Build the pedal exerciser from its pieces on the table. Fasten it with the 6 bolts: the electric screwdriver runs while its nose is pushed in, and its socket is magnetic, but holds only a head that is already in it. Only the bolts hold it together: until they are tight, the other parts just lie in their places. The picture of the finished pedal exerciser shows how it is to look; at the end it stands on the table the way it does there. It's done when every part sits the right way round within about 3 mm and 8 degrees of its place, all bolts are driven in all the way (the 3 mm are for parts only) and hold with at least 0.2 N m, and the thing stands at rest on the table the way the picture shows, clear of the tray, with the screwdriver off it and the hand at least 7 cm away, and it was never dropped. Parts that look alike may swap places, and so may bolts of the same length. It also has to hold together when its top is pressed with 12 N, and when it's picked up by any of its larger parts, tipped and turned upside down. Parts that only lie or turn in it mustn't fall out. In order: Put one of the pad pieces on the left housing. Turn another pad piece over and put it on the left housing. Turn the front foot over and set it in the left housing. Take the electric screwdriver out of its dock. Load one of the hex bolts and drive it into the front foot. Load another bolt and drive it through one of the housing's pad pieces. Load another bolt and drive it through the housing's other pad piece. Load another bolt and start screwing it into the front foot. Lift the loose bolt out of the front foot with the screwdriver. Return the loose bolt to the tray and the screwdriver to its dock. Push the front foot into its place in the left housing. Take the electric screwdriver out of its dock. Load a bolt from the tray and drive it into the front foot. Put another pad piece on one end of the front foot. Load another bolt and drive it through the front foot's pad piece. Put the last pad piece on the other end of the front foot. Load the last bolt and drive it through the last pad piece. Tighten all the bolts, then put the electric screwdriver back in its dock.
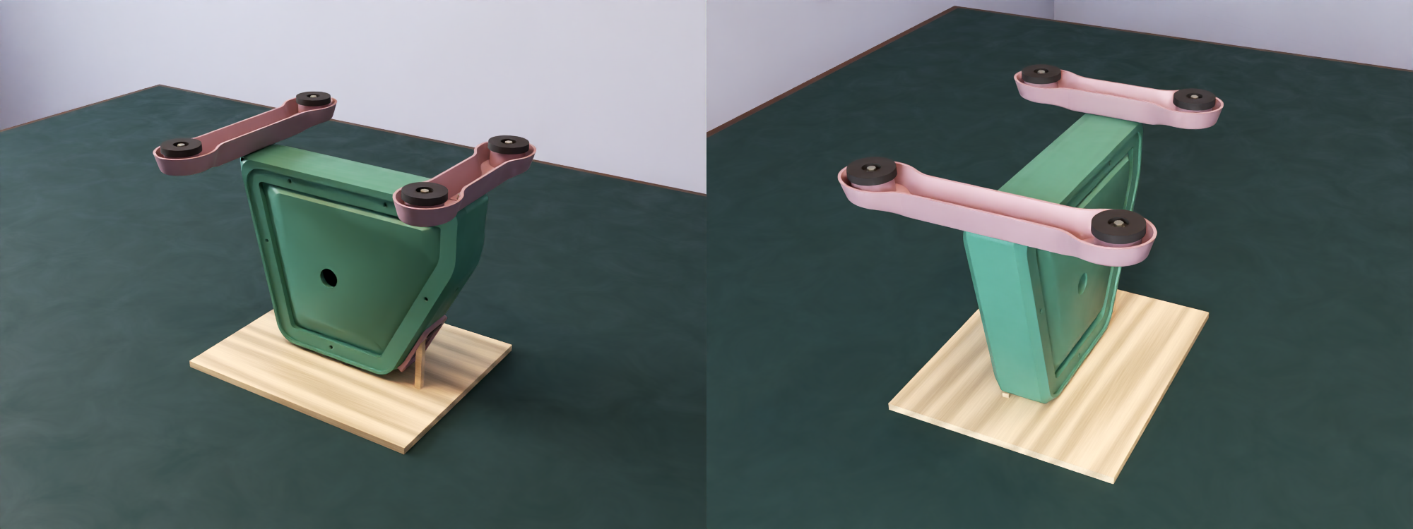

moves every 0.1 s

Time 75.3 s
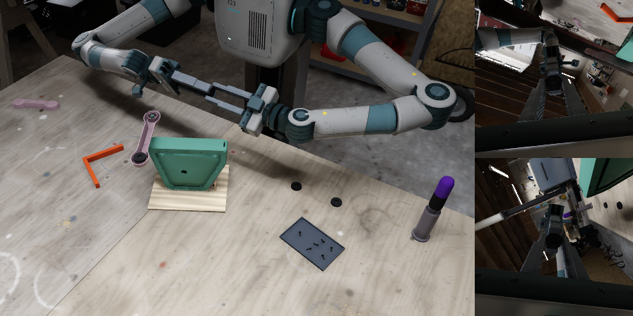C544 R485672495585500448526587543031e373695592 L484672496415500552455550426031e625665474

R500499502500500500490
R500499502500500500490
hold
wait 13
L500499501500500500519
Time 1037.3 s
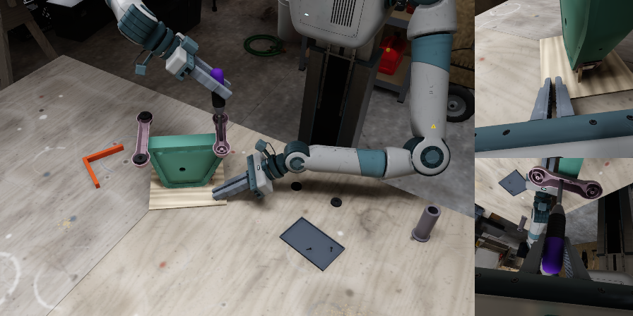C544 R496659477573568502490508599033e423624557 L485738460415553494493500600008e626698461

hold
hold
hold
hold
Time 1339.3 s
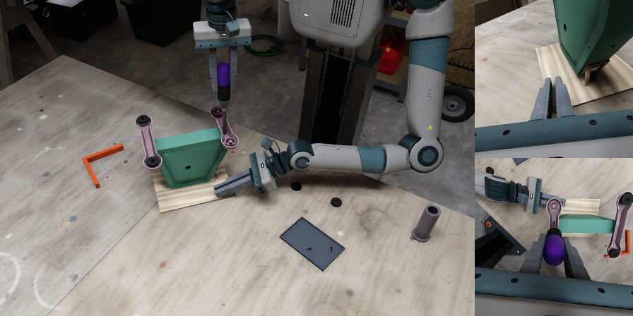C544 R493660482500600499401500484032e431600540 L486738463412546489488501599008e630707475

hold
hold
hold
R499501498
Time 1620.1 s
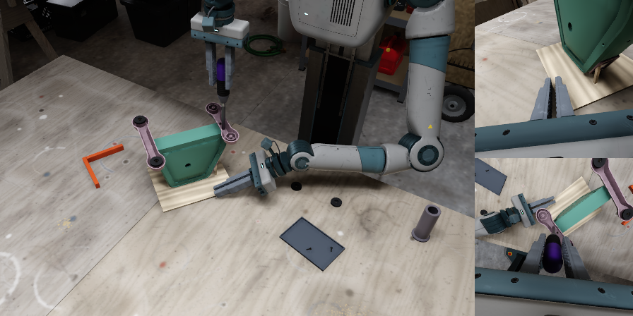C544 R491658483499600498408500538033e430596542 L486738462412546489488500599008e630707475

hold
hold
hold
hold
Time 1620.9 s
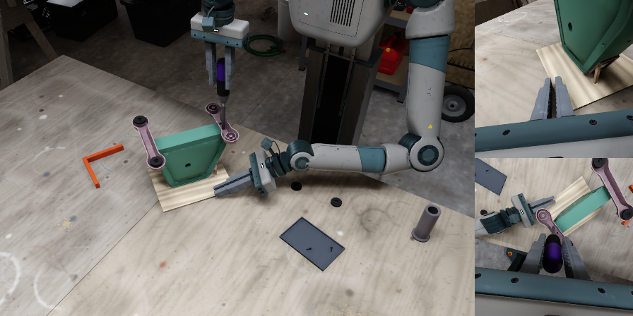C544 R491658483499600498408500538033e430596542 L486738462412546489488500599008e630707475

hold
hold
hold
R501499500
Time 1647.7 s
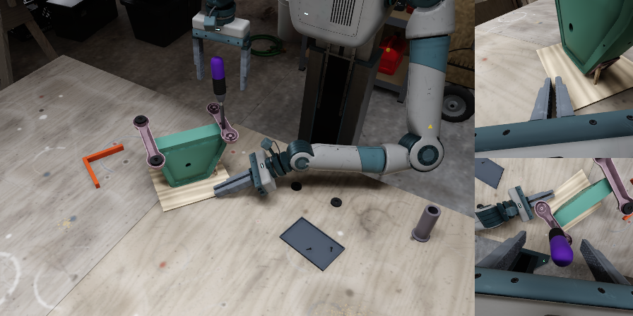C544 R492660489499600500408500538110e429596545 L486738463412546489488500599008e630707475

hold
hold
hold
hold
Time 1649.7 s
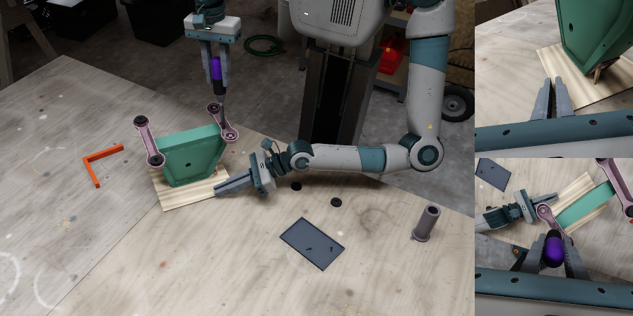C544 R490660488507600496408508538033e426599551 L486738463412546489488500599008e630707475

R499501500500500501490
hold
hold
R499501500501500500500
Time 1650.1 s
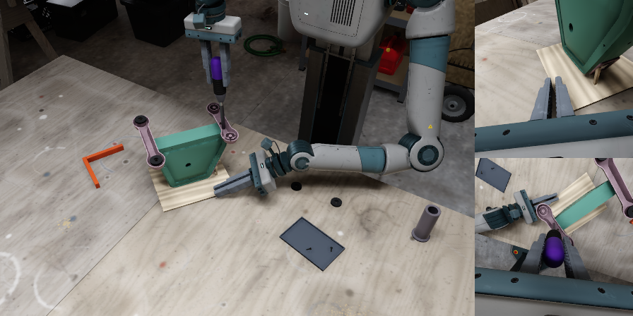C544 R490660488507600495408508538033e426599551 L486738463412546489488500599008e630707475

hold
hold
hold
hold
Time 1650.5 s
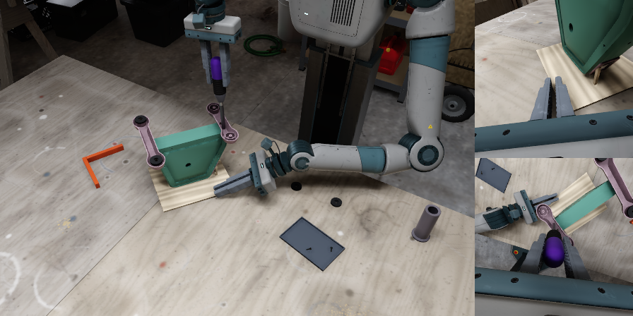C544 R490660488507600495408508538033e426599551 L486738463412546489488500599008e630707475

hold
hold
hold
R499501501501500501500
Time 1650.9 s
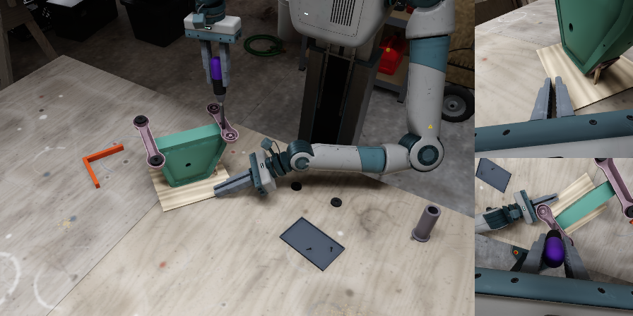C544 R490660488507600495408508538033e426599551 L486738463412546489488500599008e630707475

R501501502500500503500
R503501502499500507500
R505501503499500507500
R505503503
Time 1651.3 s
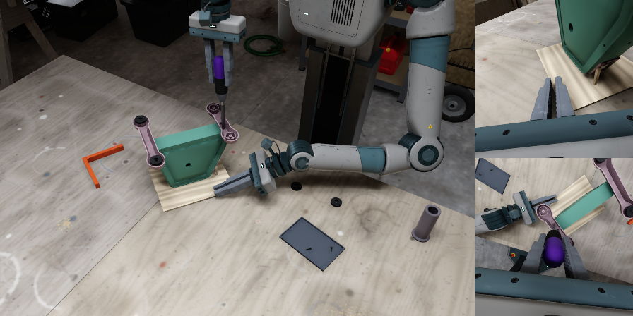C544 R491659489503600492408505538033e426598550 L486738463412546489488500599008e630707475

R503505503
R501509502
R500511502
R499512501
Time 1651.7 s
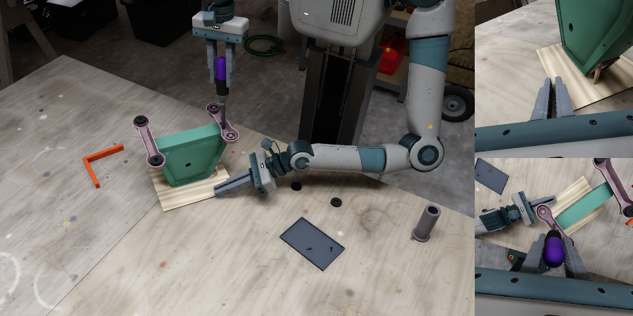C544 R492661489500600491408504538033e427598549 L486738463412546489488500599008e630707475

hold
hold
hold
hold
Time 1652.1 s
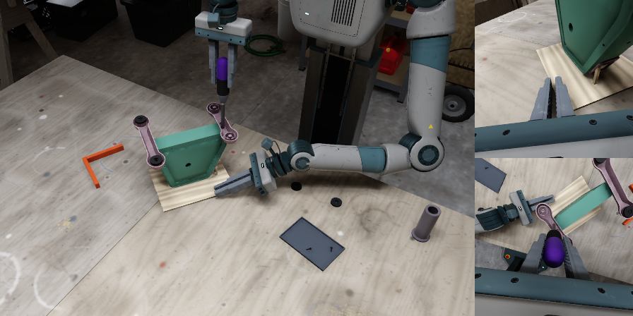C544 R492661489497600493407500537033e428597547 L486738463412546489488500599008e630707475

hold
hold
R498506499502502497500
R498502496503501497500
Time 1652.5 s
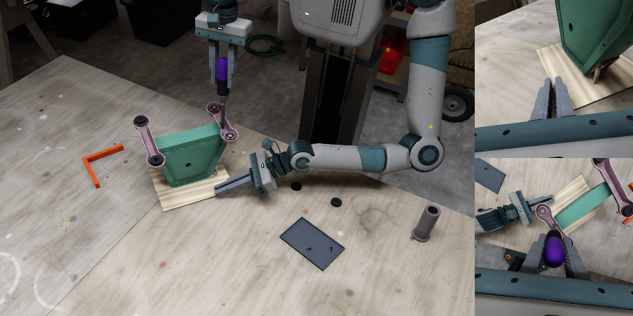C544 R492661488498600494408500538033e428597546 L486738463412546489488500599008e630707475

R497499495505500497500
R498497494506500498500
R498498495
hold
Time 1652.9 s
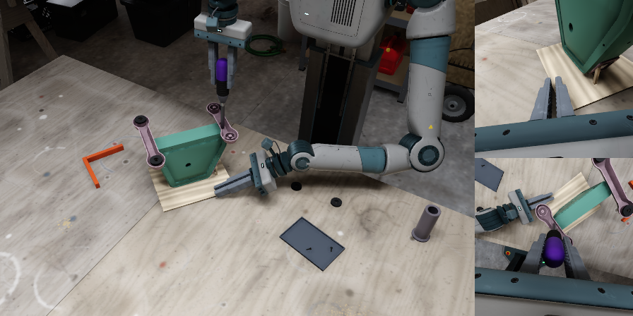C544 R492660487498600499408498539033e430596543 L486738463412546490488500599008e630707475

hold
hold
hold
hold
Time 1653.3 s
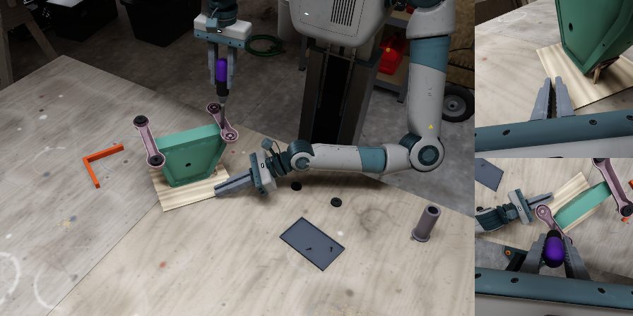C544 R492660486498600499408498539033e430596543 L486738463412546490488500599008e630707475

hold
hold
hold
hold
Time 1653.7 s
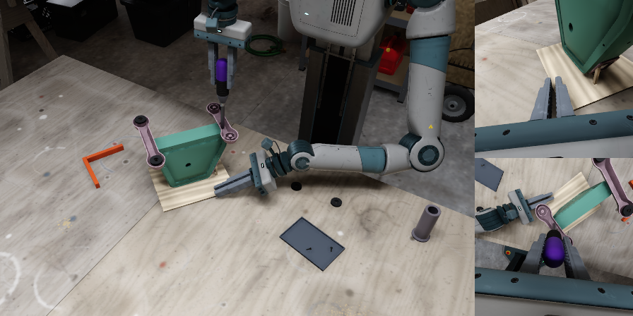C544 R492660486498600499408498539033e430596543 L486738463412546490488500599008e630707475

hold
hold
hold
hold
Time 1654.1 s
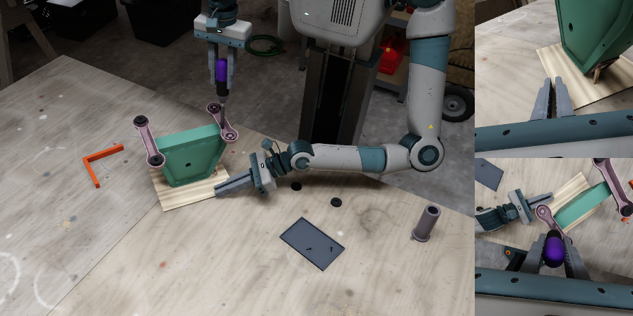C544 R492660486498600500408498539033e430596543 L486738463412546490488500599008e630707475

hold
hold
hold
hold
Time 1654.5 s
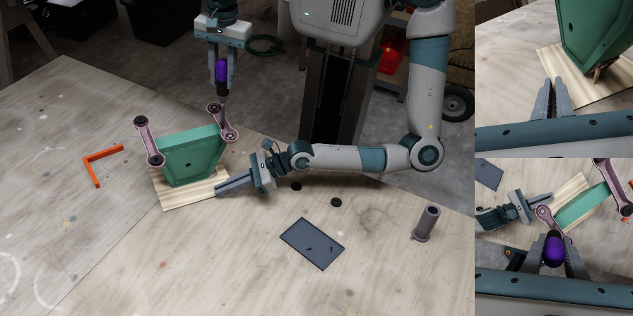C544 R492660486498600500408498539033e430596543 L486738463412546490488500599008e630707475

hold
hold
hold
hold
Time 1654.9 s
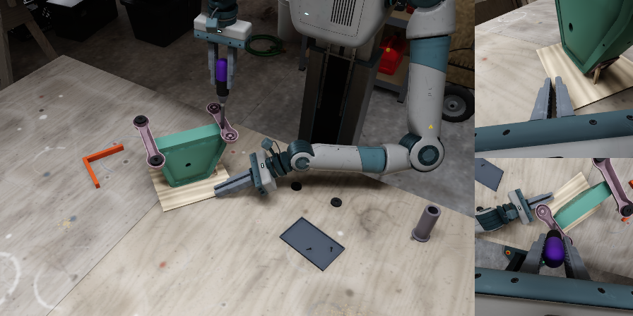C544 R492660486498600500408498539033e430596543 L486738463412546490488500599008e630707475

hold
hold
hold
hold
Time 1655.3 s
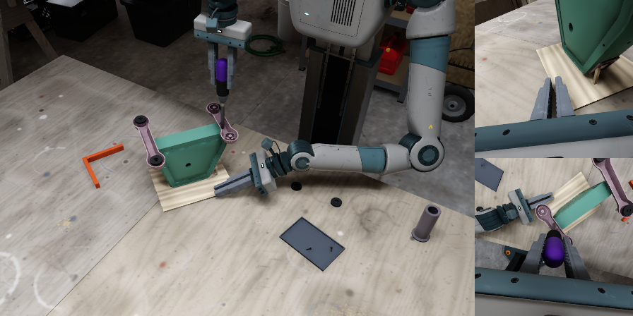C544 R492660486498600500408498539033e430596543 L486738463412546490488500599008e630707475

hold
hold
hold
R498501500501500498500
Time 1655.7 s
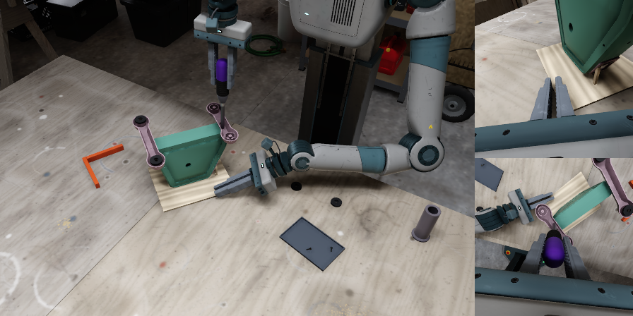C544 R492660486498600500408498539033e430596543 L486738463412546490488500599008e630707475

R497501499503500497500
R496502498507500495500
R495502496507500495500
R495503495
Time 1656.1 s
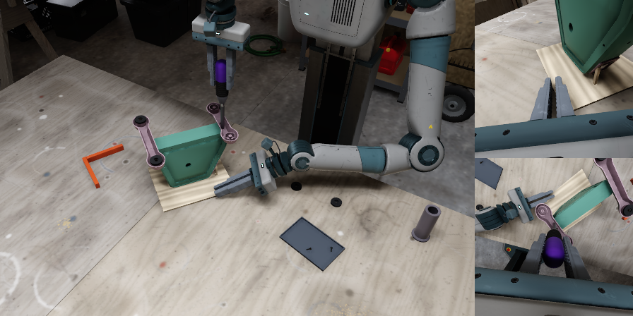C544 R492660485499600504408498538033e431597542 L486738463412546490488500599008e630707475

R496505496
R496507497
R497509498
R496510498e499504501
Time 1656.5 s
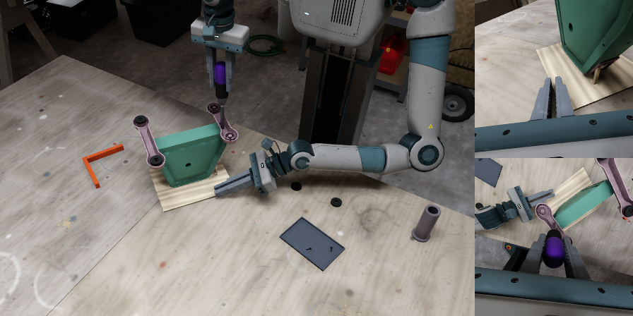C544 R492661485500600505407498537033e431598541 L486738463412546489488500599008e630707475

R497510498
hold
hold
hold
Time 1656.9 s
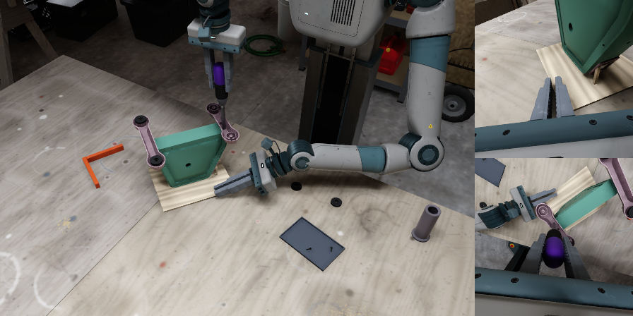C544 R491661485504600505407502538033e430598542 L486738463412546489488500599008e630707475

hold
hold
R499505500502501503500
R500501502500502504500
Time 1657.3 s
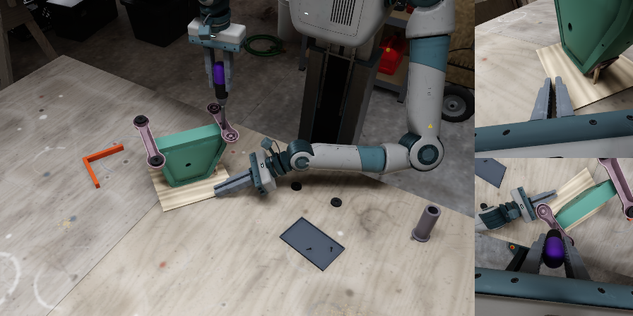C544 R492661485504600503408502538033e430598543 L486738463412546489488500599008e630707475

R501499504498501504500
R502498505497500505500
R501499504
hold
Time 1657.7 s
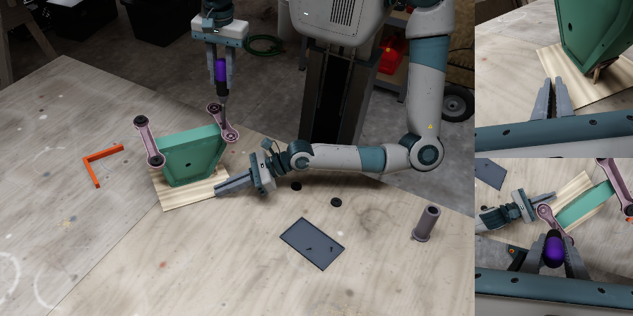C544 R492660487502600499408502538033e429597544 L486738463412546489488500599008e630707475

hold
hold
hold
hold
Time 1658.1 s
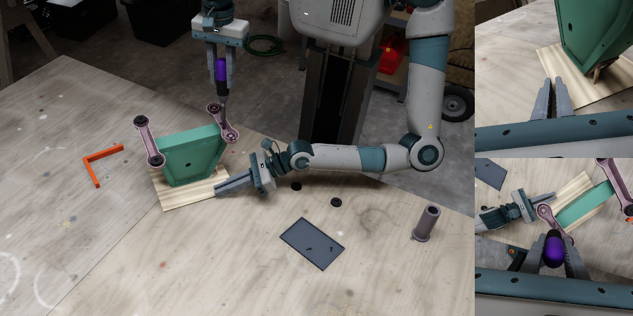C544 R492660487502600499408502538033e429597545 L486738463412546490488500599008e630707475

hold
hold
hold
hold
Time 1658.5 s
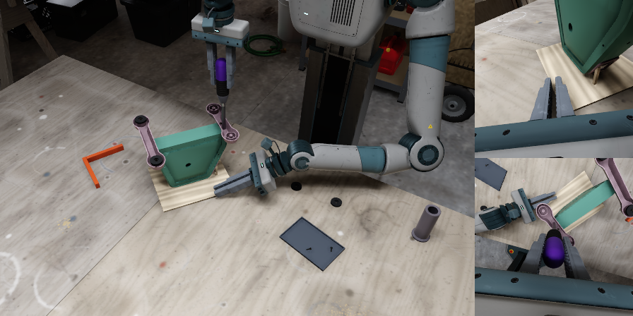C544 R492660487502600499408502538033e429597545 L486738463412546490488500599008e630707475

hold
hold
hold
hold
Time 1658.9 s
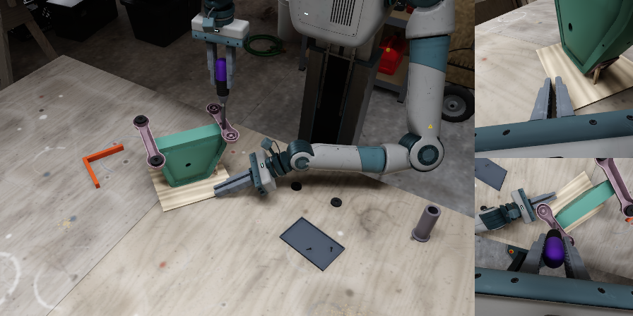C544 R492660487501600499408502538033e429597545 L486738463412546490488500599008e630707475

hold
hold
hold
hold
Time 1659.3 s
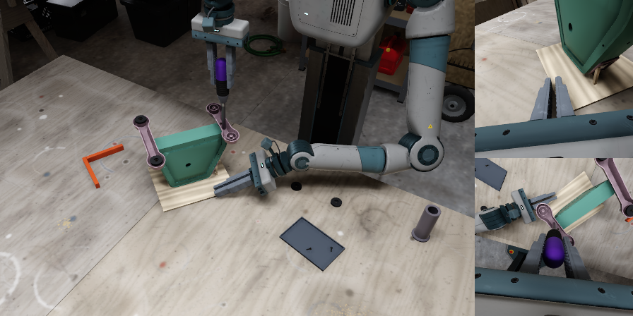C544 R492660487501600499408502538033e429597545 L486738463412546490488500599008e630707475

hold
hold
hold
hold
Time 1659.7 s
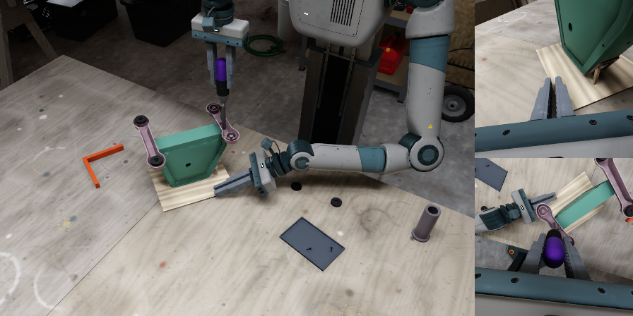C544 R492660487502600498408502538033e429597545 L486738463412546490488500599008e630707475

hold
hold
hold
hold
